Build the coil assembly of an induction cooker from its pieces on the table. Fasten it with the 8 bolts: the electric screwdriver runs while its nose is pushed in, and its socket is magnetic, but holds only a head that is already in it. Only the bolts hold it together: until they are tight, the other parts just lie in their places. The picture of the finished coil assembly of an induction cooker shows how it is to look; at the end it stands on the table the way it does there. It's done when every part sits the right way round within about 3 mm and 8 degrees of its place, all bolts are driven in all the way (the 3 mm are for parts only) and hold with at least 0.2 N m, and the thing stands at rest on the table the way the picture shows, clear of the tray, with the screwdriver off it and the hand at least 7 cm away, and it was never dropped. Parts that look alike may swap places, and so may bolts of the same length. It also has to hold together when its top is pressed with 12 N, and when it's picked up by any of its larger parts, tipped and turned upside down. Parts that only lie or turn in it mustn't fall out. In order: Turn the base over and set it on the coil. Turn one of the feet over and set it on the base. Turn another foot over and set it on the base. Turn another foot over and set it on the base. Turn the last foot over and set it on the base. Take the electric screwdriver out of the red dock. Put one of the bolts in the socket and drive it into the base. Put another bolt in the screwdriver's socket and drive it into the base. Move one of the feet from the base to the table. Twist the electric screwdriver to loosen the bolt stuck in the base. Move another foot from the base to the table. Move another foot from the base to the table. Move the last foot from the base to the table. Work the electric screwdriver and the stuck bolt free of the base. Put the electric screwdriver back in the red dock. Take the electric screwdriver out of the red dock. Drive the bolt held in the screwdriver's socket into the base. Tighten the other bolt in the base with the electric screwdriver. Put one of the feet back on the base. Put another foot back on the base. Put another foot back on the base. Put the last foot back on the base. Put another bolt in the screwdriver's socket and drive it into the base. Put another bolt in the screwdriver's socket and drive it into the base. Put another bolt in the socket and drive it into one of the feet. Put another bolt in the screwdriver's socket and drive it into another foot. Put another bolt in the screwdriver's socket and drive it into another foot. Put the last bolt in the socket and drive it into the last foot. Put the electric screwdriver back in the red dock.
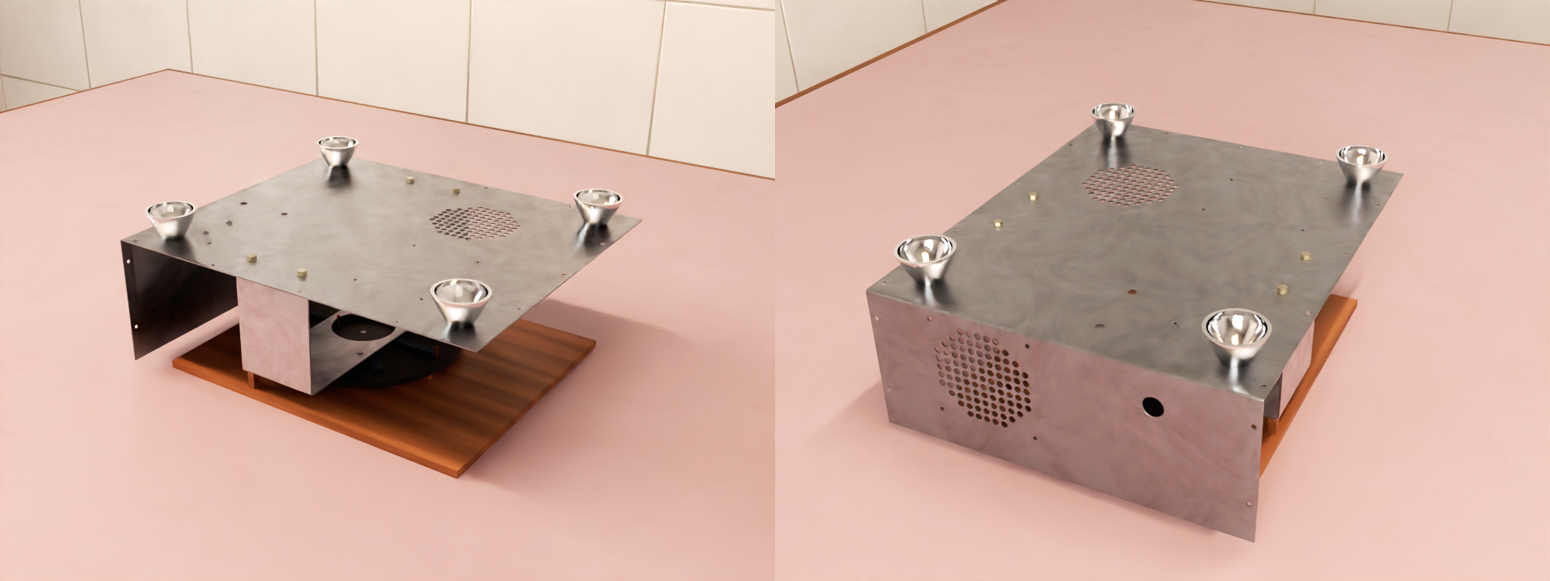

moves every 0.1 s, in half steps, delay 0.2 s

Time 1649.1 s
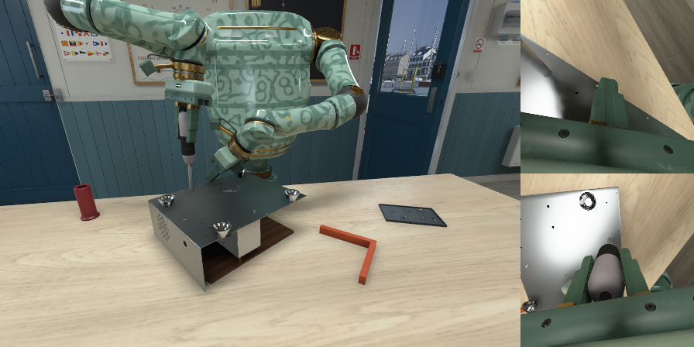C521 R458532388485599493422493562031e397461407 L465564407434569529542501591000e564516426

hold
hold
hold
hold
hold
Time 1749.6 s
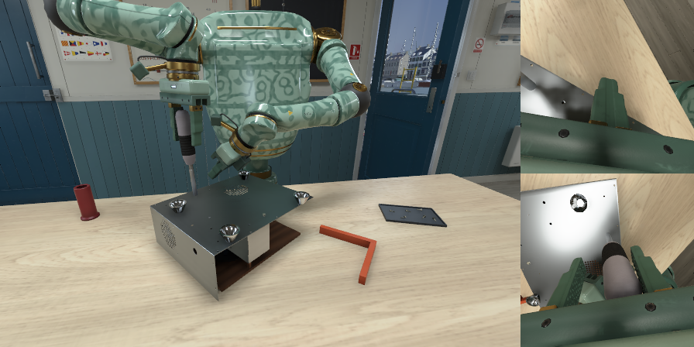C521 R460532382494600499420496560057e397463407 L467561406436571529542500591000e565514425

hold
hold
hold
hold
hold
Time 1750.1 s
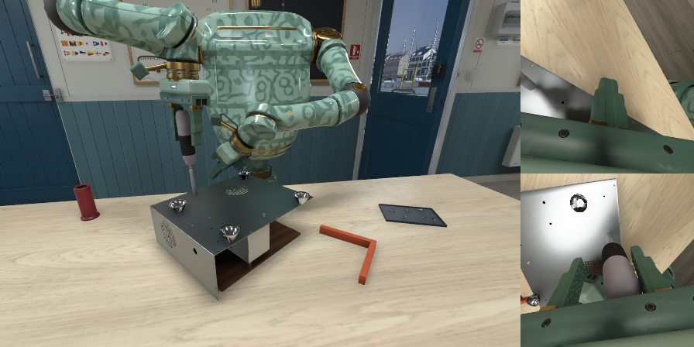C521 R460532382495600499420496560057e397463407 L467561406436571529542500591000e565514425

hold
hold
hold
hold
hold
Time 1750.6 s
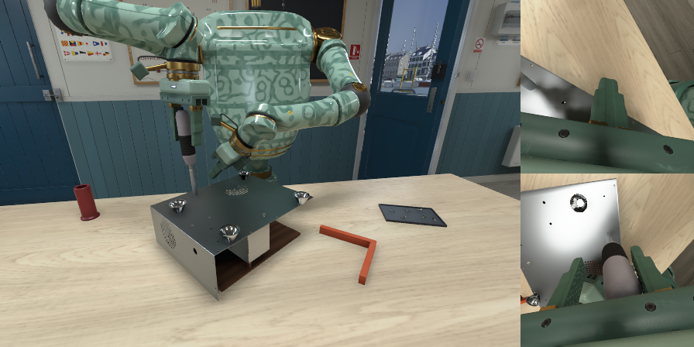C521 R460532382495600499420496560057e397463407 L467561406436571529542500591000e565514425

hold
hold
hold
hold
hold
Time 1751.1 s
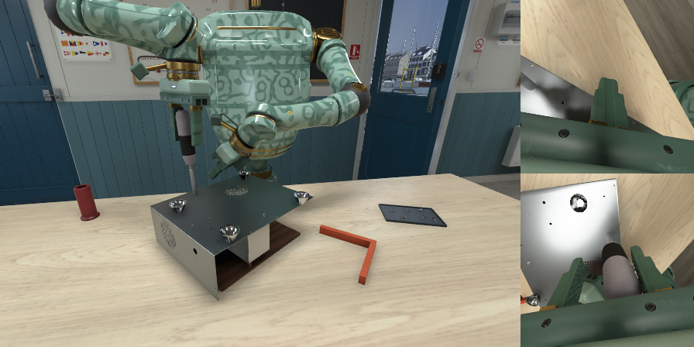C521 R460532382495600499420496560057e397463407 L467561406436571529542500591000e565514425

hold
hold
hold
hold
hold
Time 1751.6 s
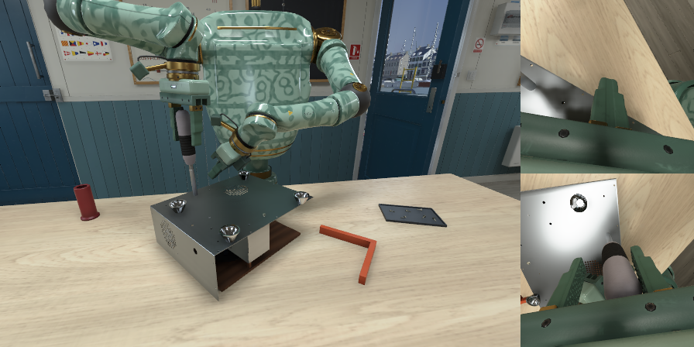C521 R460532382495600499420496560057e397463407 L467561406436571529542500591000e565514425

hold
hold
hold
hold
hold
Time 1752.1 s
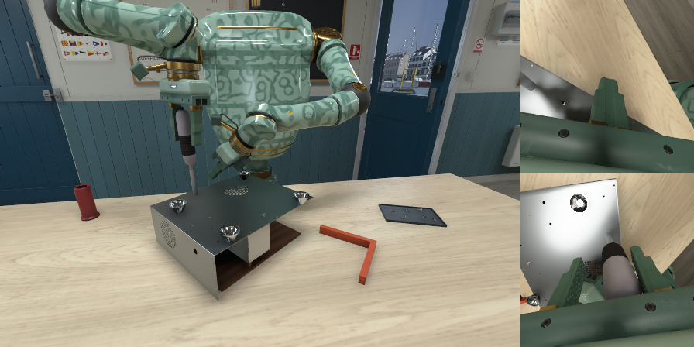C521 R460532382494600499420496560057e397463407 L467561406436571529542500591000e565514425

hold
hold
hold
hold
hold
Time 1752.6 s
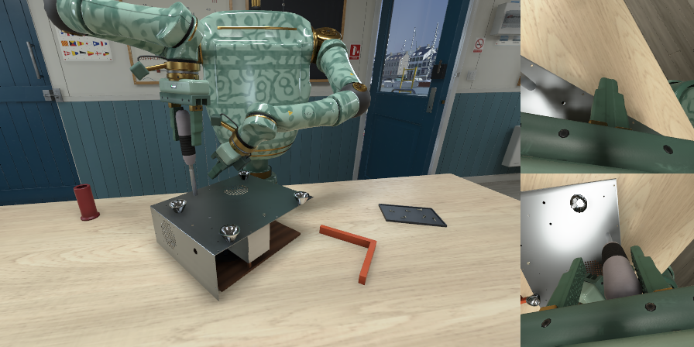C521 R460532382494600499420496560057e397463407 L467561406436571529542500591000e565514425

hold
hold
hold
hold
hold
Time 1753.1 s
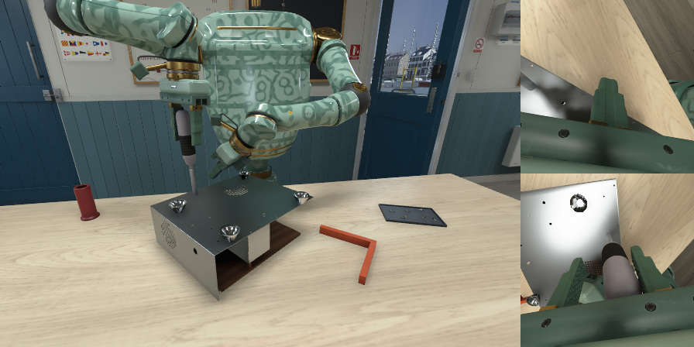C521 R460532382494600499420496560057e397463407 L467561406436571529542500591000e565514425

hold
hold
hold
hold
hold
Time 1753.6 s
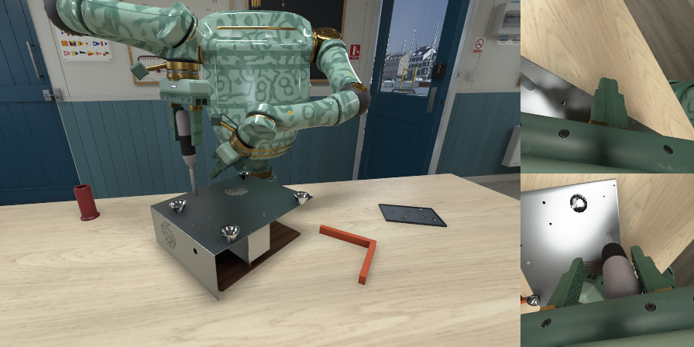C521 R460532382494600499420496560057e397463407 L467561406436571529542500591000e565514425

hold
hold
hold
hold
hold
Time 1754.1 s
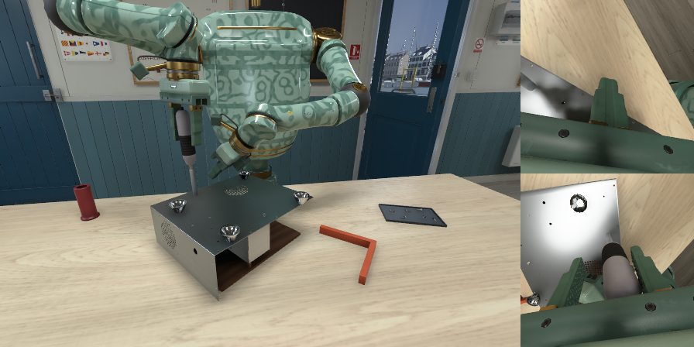C521 R460532382494600499420496560057e397463407 L467561406436571529542500591000e565514425

hold
hold
hold
hold
hold
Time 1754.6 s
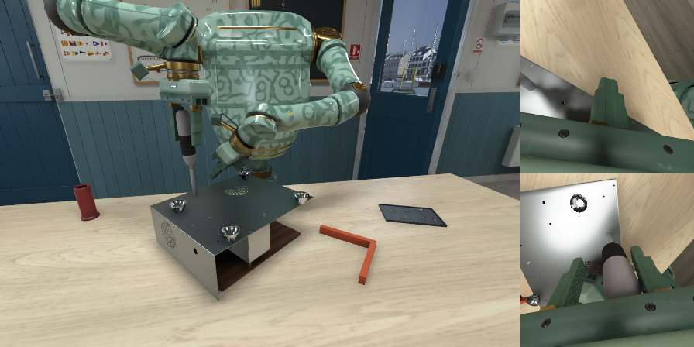C521 R460532382494600499420496560057e397463407 L467561406436571529542500591000e565514425

hold
hold
hold
hold
hold
